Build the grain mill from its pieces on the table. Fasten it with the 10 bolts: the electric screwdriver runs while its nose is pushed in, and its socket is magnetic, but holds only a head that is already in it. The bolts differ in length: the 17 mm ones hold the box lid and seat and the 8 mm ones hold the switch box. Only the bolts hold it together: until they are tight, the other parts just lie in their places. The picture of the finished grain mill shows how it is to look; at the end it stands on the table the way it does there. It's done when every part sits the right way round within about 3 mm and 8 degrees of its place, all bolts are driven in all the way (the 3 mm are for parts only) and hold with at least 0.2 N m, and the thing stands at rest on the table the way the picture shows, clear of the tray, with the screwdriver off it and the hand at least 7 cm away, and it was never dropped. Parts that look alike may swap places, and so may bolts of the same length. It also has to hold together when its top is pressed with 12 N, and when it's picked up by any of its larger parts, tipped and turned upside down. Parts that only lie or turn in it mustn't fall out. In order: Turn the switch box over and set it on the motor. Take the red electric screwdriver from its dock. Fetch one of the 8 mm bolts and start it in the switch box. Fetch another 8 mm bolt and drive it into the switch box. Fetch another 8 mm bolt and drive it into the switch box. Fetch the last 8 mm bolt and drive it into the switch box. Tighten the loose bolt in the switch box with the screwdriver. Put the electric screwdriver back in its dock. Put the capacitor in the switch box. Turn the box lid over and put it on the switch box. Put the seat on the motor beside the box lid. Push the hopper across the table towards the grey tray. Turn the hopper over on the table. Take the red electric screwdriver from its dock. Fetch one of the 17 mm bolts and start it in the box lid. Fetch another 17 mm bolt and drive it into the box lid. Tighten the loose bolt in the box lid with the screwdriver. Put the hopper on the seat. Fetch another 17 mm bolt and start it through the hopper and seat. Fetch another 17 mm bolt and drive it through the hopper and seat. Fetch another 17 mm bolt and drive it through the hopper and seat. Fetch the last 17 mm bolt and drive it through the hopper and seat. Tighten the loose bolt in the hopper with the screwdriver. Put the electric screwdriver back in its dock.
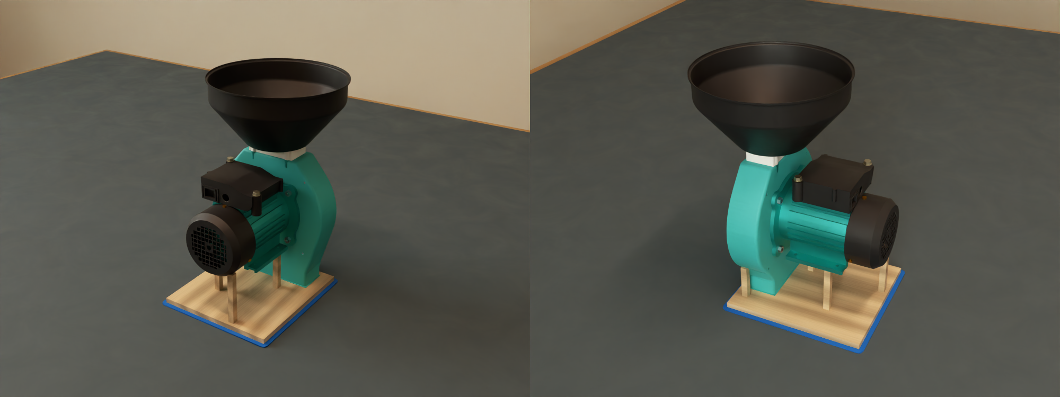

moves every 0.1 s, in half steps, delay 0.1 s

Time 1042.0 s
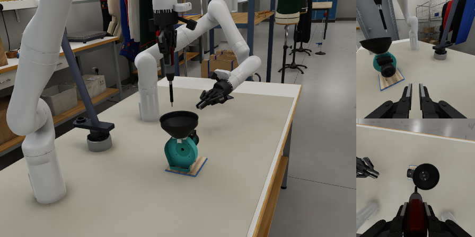C523 R491552495500600501467501406030e432483446 L521615553424537447446508584014e547528636

R509540461500512500500 L581516569511504475500
R503554483498506501500 L576512567511504475500e485476500
R499558494 L570512572511504475500
R498556501 L557506573511506475500
R500546500 L547502575511506475500
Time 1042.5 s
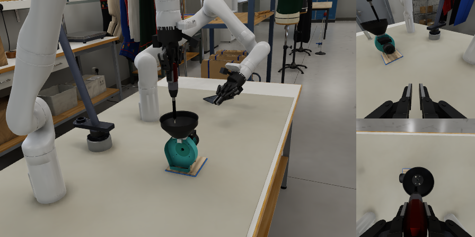C523 R493565488500600500459500409030e430483441 L541618571433558454450511586014e542522638

R502532499 L538496579511504475500
R502520499 L530490585512504477500
L520482588512506477500
L509476588512506477500
L501472594512506477500
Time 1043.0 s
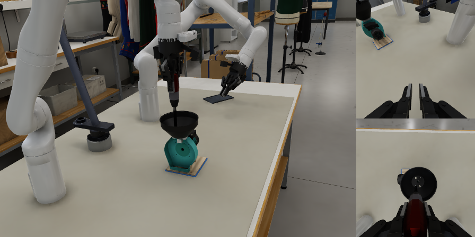C523 R493572488500600500459500409030e431484440 L549615593445575462457513589014e532512643

L495472596512506477500
L493478597512506477500
L493486595512506477500
L492496594513506476500e435458503
L492506594514506478494
